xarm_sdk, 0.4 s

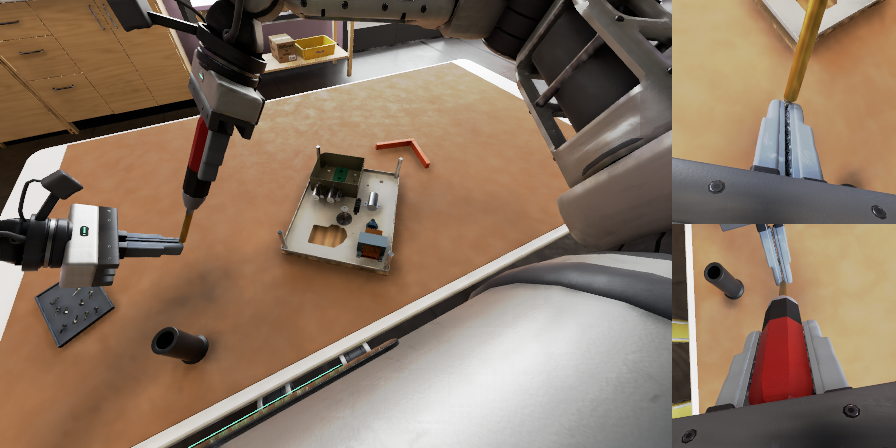R 417 25 1036, -6 57 -82, 100 10 -1, 31. L 406 134 905, 6 -73 -69, -100 -9 1, 2. Base. Head -25 54. Camera 106 -31 1249, 53 -25 -81, -42 -91 0
right.set_servo_cartesian([416.8, 24.5, 1035.9, -179.4, -35.1, 95.3])
right.set_gripper_position(238)
left.set_servo_cartesian([406.2, 133.9, 905.0, 179.5, -46.7, -84.4])
left.set_gripper_position(14)
base.move(0.0, 0.0, 0.0)
head.move(-25.1, 54.1)

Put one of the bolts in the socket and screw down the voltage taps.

right.set_servo_cartesian([416.4, 24.8, 1036.3, -179.5, -35.3, 95.3])
right.set_gripper_position(2)
left.set_servo_cartesian([407.9, 127.5, 913.5, 179.7, -47.0, -84.6])
left.set_gripper_position(3)
base.move(0.1, 0.0, 0.0)
head.move(-24.9, 54.1)
